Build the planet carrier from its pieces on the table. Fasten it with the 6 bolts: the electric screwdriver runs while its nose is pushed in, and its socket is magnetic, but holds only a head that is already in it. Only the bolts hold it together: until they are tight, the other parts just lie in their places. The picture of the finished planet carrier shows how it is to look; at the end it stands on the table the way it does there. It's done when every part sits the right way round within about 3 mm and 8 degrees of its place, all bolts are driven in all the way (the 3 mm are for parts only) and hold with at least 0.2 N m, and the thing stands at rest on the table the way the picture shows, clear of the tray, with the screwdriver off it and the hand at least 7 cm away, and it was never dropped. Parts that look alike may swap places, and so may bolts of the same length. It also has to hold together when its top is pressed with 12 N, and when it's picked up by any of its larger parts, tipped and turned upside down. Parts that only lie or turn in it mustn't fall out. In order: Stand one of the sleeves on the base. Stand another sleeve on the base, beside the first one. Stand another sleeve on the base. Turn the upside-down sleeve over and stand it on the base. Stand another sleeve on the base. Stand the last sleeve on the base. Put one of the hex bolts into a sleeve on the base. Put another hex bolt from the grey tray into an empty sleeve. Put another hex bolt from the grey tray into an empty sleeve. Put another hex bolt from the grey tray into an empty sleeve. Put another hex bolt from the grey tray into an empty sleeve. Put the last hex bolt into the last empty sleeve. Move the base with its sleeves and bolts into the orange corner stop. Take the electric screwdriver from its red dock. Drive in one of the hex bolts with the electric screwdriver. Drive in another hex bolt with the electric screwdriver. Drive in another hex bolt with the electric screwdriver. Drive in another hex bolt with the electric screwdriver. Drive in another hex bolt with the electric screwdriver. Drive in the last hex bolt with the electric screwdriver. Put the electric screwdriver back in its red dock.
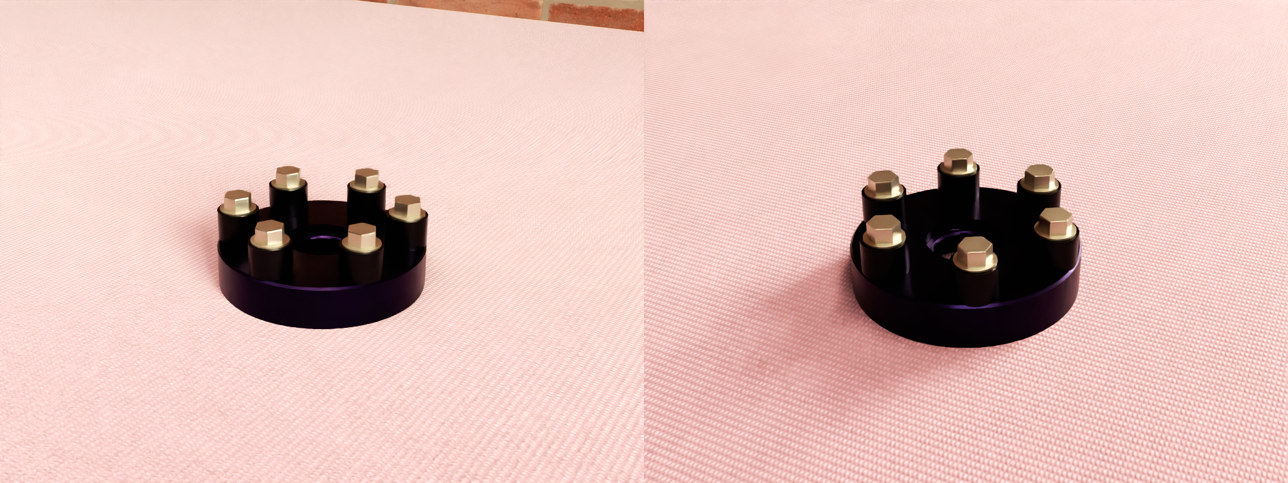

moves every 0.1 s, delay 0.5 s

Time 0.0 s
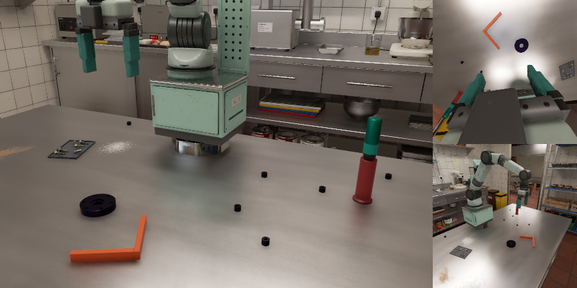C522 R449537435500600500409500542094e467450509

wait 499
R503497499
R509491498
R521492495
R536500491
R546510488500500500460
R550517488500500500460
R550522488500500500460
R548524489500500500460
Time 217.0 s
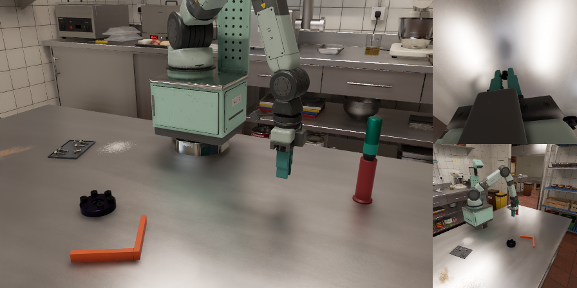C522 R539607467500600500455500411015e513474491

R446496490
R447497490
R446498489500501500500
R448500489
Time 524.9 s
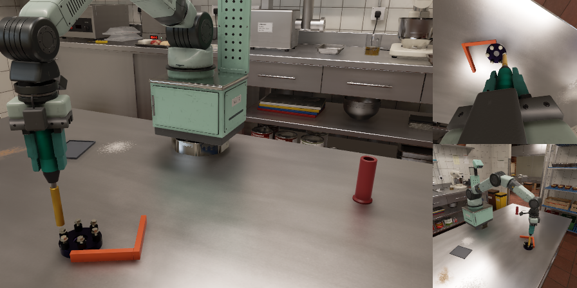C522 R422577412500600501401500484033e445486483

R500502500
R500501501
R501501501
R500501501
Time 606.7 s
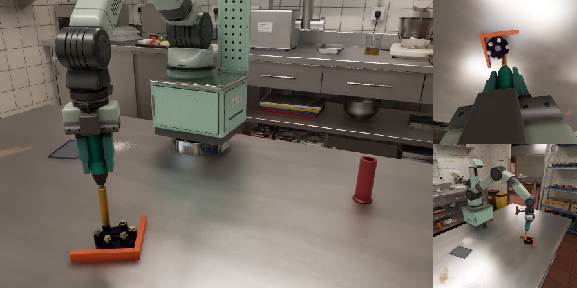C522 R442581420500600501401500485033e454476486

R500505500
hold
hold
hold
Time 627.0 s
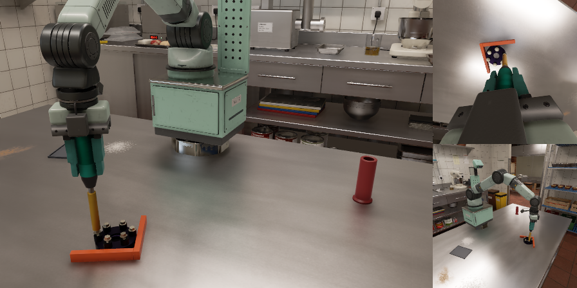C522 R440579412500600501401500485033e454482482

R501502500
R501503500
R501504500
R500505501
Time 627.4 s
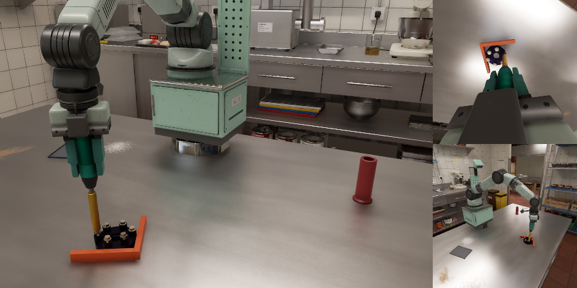C522 R440580412500600501401500485033e454482482

hold
R499505502
hold
R500504502
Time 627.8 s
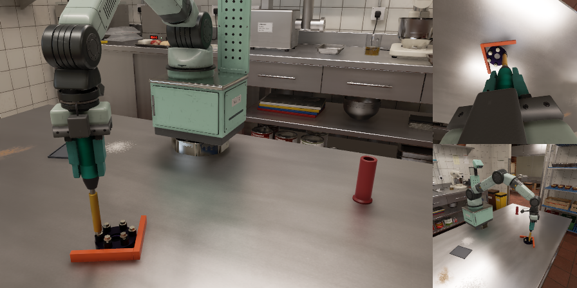C522 R440580412500600501401501485033e454482482

hold
hold
hold
hold
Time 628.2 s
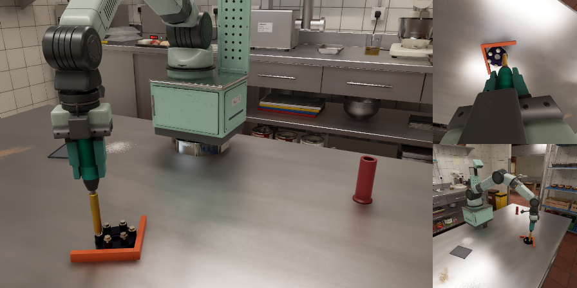C522 R441581412501600500401500485033e454482482

hold
hold
hold
hold
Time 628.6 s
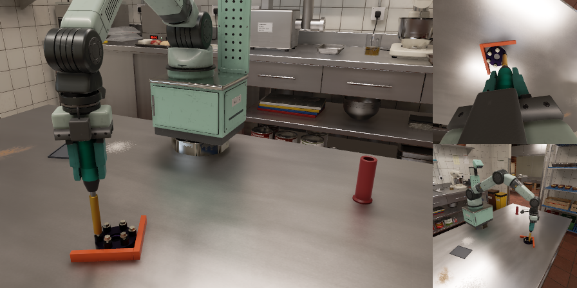C522 R440581412500600501401500485033e454482482

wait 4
R500502501
R500503501
R500504501
hold
R500504501
hold
hold
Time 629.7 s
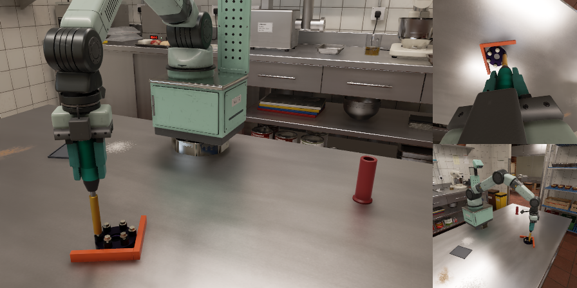C522 R440581412500600501401500485033e454482482

hold
hold
hold
R501503501
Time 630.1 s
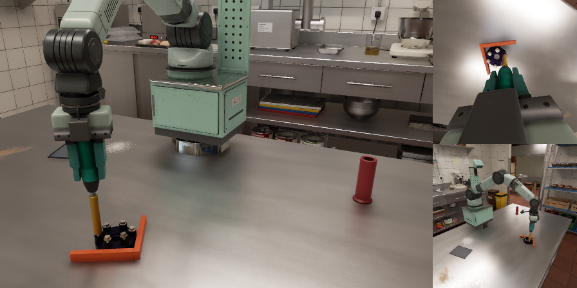C522 R440582412500600501401500485033e454483482

hold
hold
hold
hold
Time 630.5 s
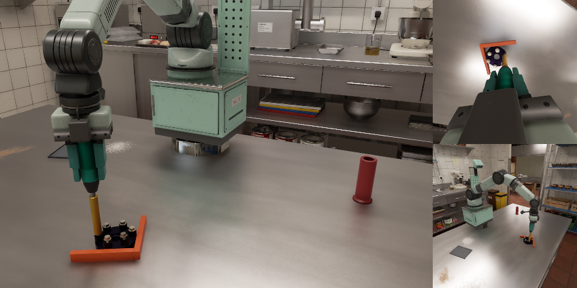C522 R440582412500600501401500485033e454483482

hold
hold
R500503501
R500504501
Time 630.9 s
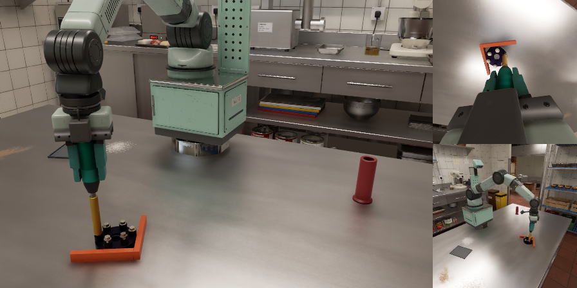C522 R440582412500600501401500485033e454483481

R500505501
R500505501
R500505501
R500506501
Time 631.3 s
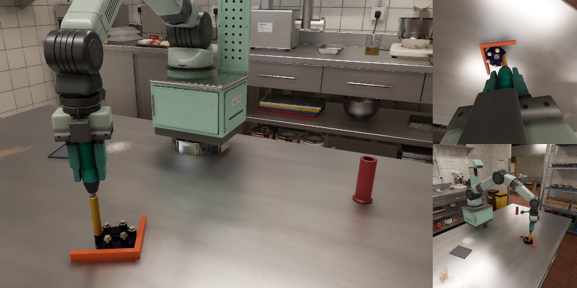C522 R440582412500600501401500485033e454483481

R501507502
R501507502
R501508502
R500509502
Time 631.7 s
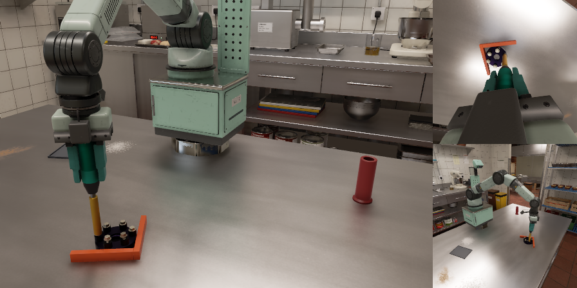C522 R440582412500600501401500485033e454483481

R501510503
hold
R501510502
hold
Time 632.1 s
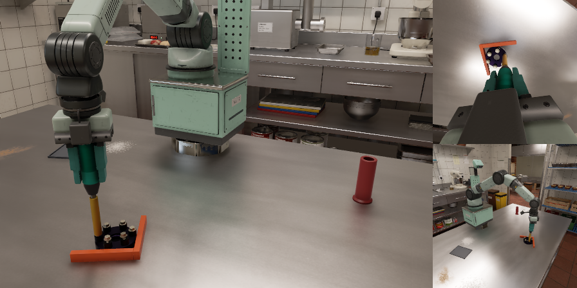C522 R440583412500600500401500485033e454483481

hold
hold
R501510503
hold
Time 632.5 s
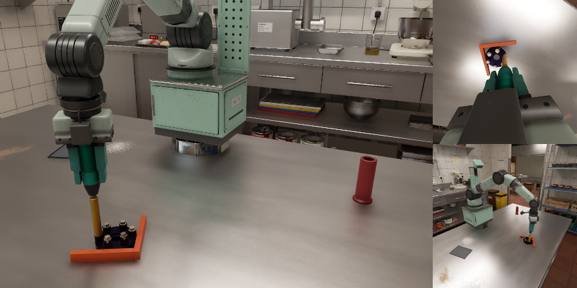C522 R440583412500600500401500485033e454483481

hold
hold
hold
hold
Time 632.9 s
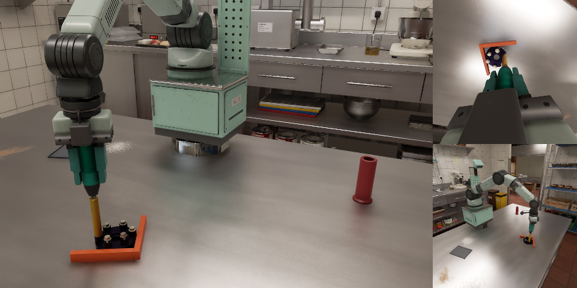C522 R440584412500600500401500484033e454484481

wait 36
R500508502
R500505501
R500501500
R500497499
R500494499
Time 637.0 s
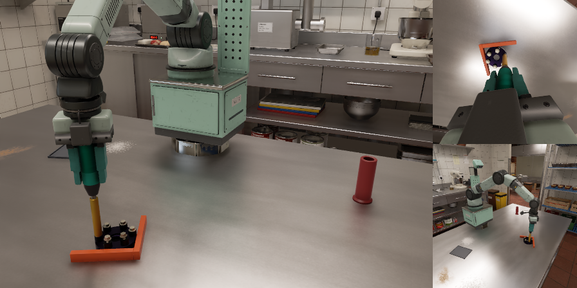C522 R440584412500600500401500485033e454483481

R500492499
R501488499
R502487498
R504489496
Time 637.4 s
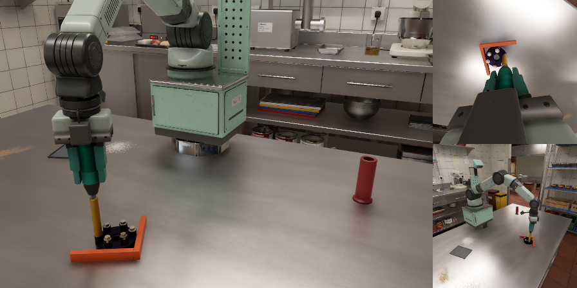C522 R440583412500600501401500485033e454483481

R508492492
R512495489
R513498488
R510499490
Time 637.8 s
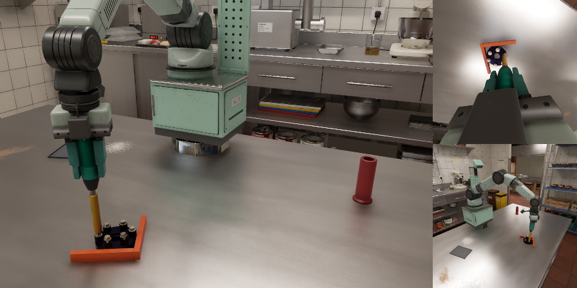C522 R441580412500600501401500485033e454483482

R506500494
R503501497
R501500499
hold
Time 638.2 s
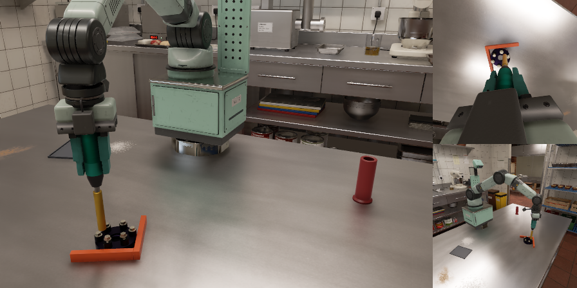C522 R444577408500600501401500485033e456483481

hold
hold
hold
hold
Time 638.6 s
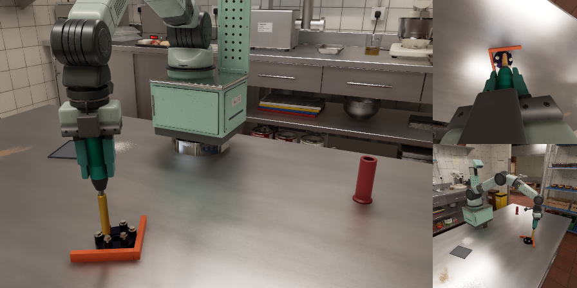C522 R447578406500600501401500485033e458485479

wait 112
R500500500
R500501500
R500503501
R500503502
R500503502
R500502501
hold
R500501500
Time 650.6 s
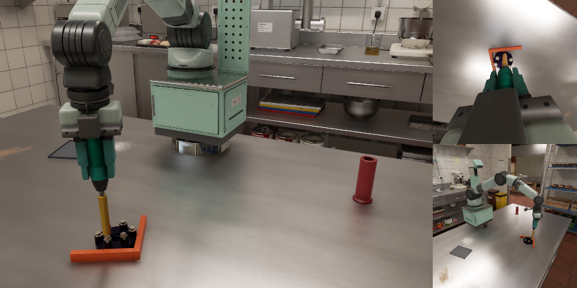C522 R447578406500600501401500485033e458485479

R500501500
R499501499
R499501499
hold
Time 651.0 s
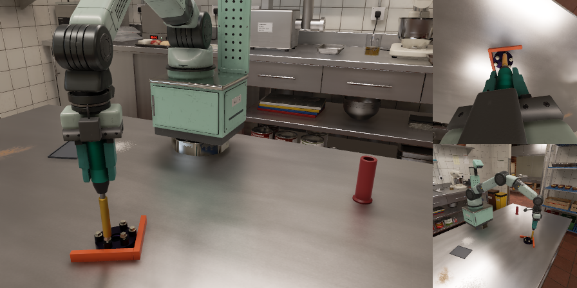C522 R447580407500600501401500485033e458485479

R500500499
R500501500
R500502500
R500502500
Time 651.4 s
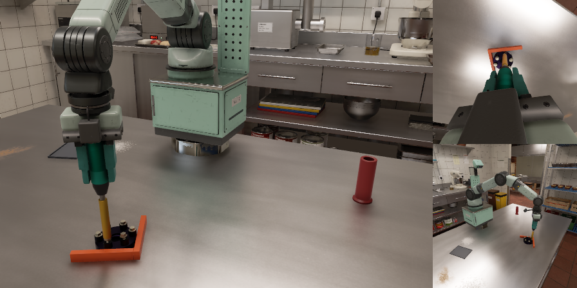C522 R446580406500600501401500485033e458486479

R500502500
hold
hold
hold
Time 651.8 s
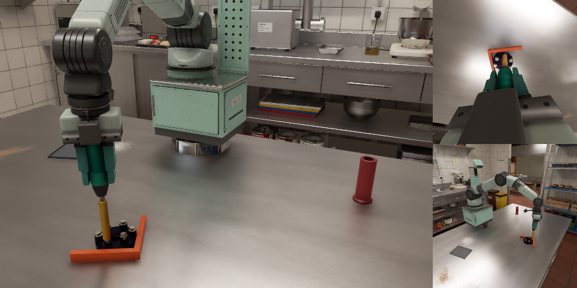C522 R446581406500600501401500485033e457486478

hold
hold
hold
hold
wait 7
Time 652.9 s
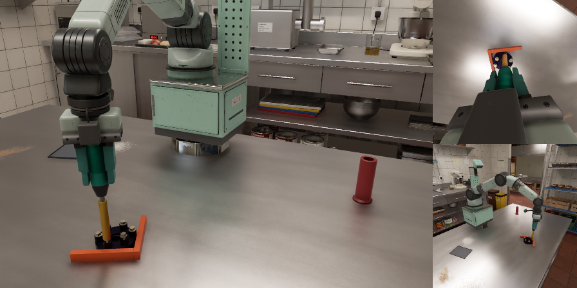C522 R446581406500600501401500485033e457487478

R500503500
R500504500
R500504500
R500504500
R500504500
R500505500
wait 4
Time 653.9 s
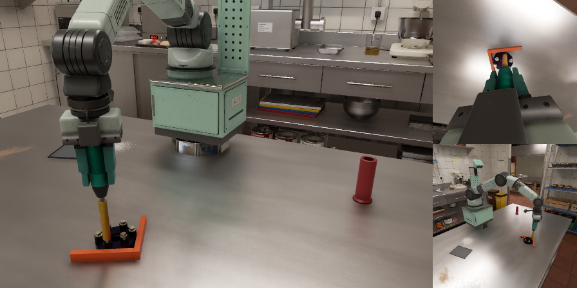C522 R446581406500600502401500485033e457487478

hold
hold
hold
hold
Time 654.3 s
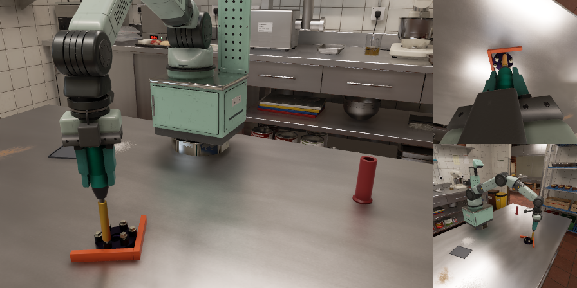C522 R446582406500600501401500485033e457487478

hold
hold
hold
hold
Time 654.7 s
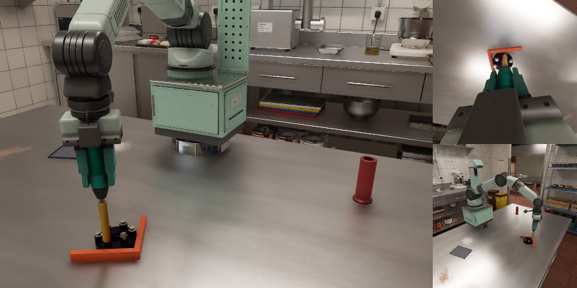C522 R446582406500600501401500485033e457487478

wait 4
R500504500
hold
hold
R500503501
hold
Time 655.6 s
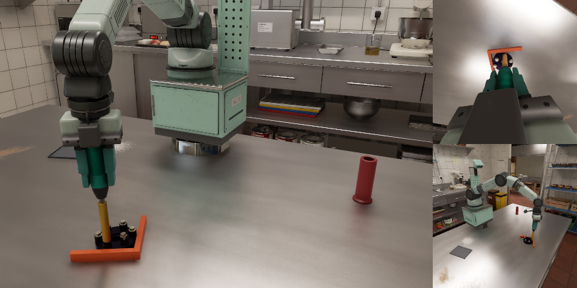C522 R446582406500600501401500485033e457487478

hold
hold
hold
hold
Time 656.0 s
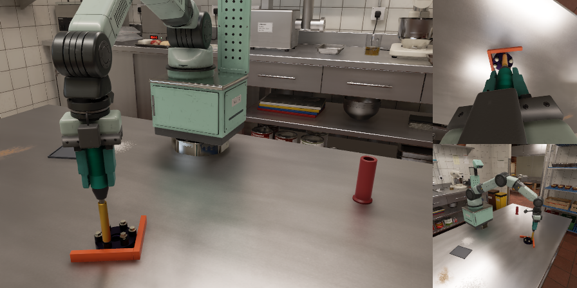C522 R446582406500600501401500485033e457488478

hold
hold
hold
hold
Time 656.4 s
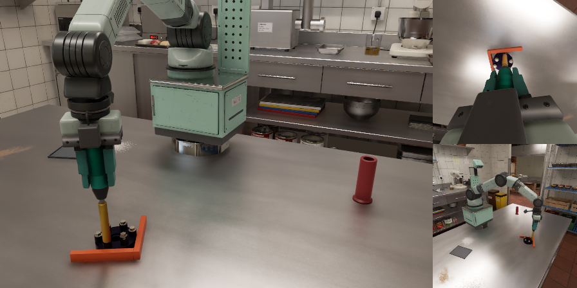C522 R446582406500600501401500485033e457487478

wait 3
R500504500
R500505500
R501505501
R501506501
R500507501
R500507501
R500508502
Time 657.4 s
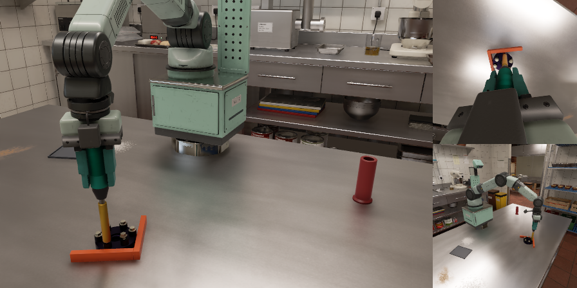C522 R446582406500600501401500485033e457488478

R501509503
R501510503
hold
hold
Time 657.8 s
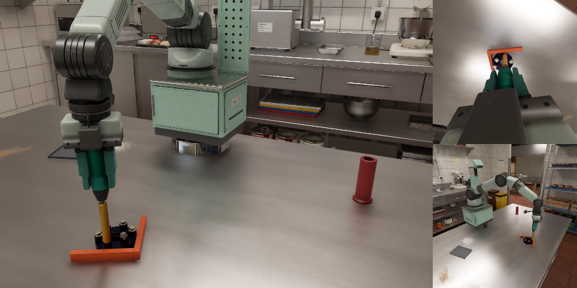C522 R446583406500600501401500485033e457488478

hold
R500509502
R500509502
hold
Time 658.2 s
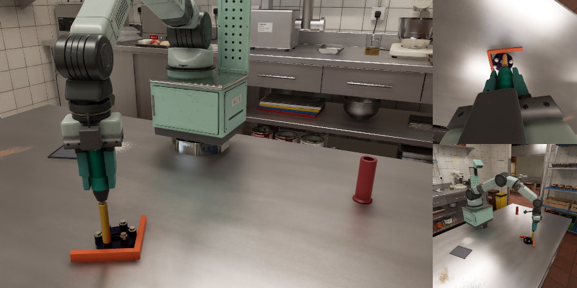C522 R446583406500600500401500485033e457487478

R501509502
hold
hold
hold
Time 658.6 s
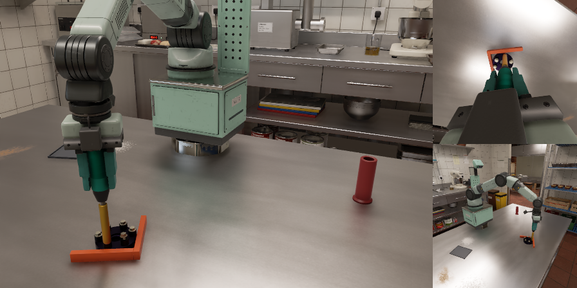C522 R446584406500600500401500485033e457488478

hold
hold
hold
hold
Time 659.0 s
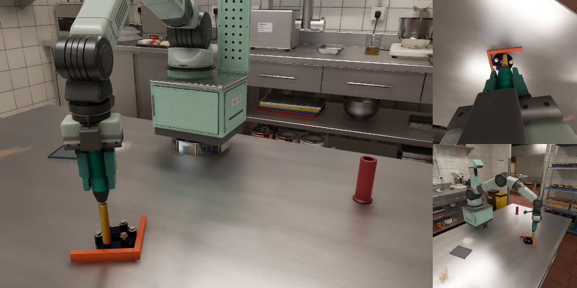C522 R446584406500600501401500485033e457488478

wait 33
R500506501
R500503500
R500499499
R500496498
R500493499
R500490499
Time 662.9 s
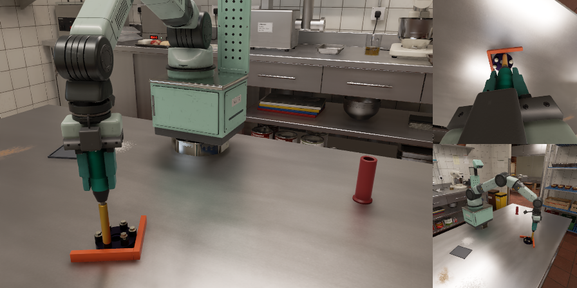C522 R446584406500600501401500485033e457488478

R501487500
R503488501
R508491503
R513494504
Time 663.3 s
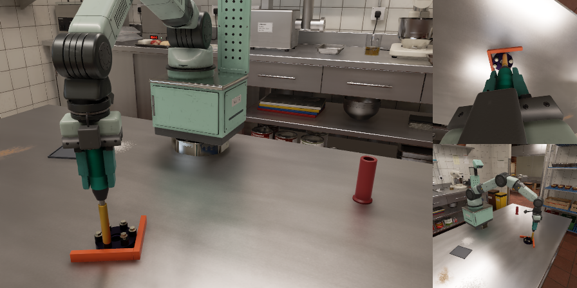C522 R446583406500600502401500485033e457488478

R514497505
R513499506
R510499504
R506499502
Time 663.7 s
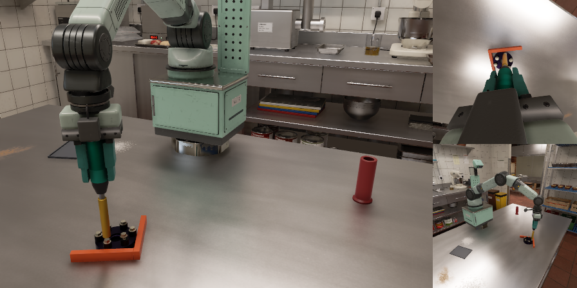C522 R447579406500600501401500485033e458486479

R502500501
hold
hold
hold
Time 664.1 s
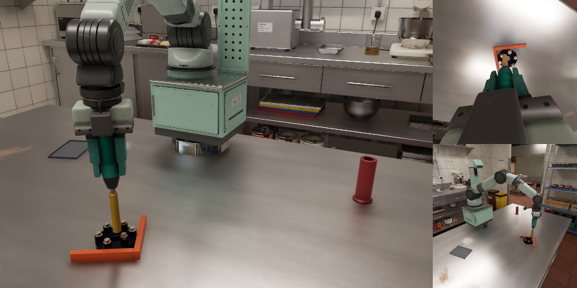C522 R452577408500600501401500485033e460482480

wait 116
R500500500
R500502501
R500503501
R500504501
R500503501
R500502501
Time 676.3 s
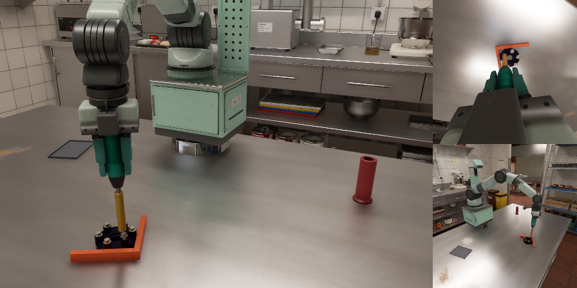C522 R454577409500600501401500485033e461481480

R500501500
hold
R501501500
R501500499
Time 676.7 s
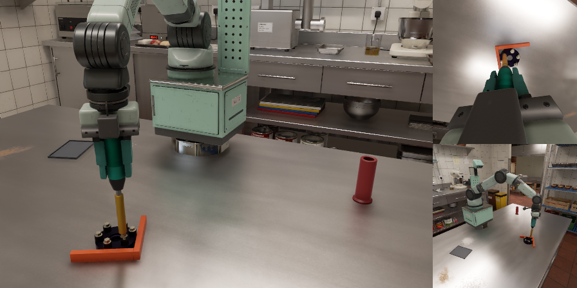C522 R454579409500600501401500485033e461482480

R502501498
hold
R501502499
R500502500
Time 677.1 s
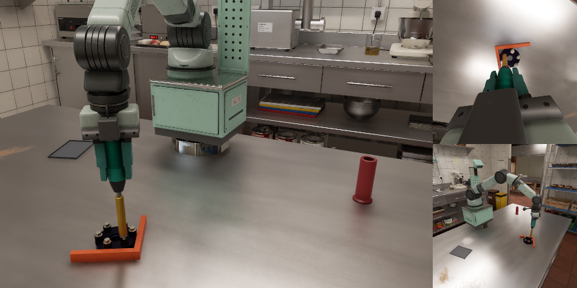C522 R454580409500600501401500485033e461482480

R500502500
R501502500
hold
R500503501
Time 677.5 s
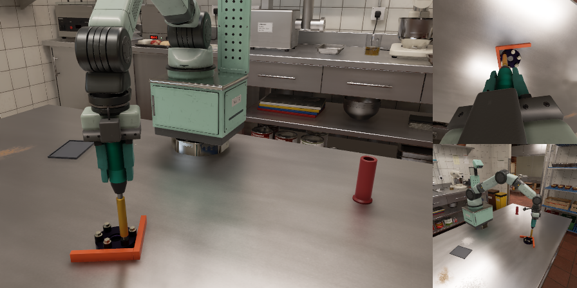C522 R454581409500600501401500485033e461483479

hold
hold
hold
R500502500
hold
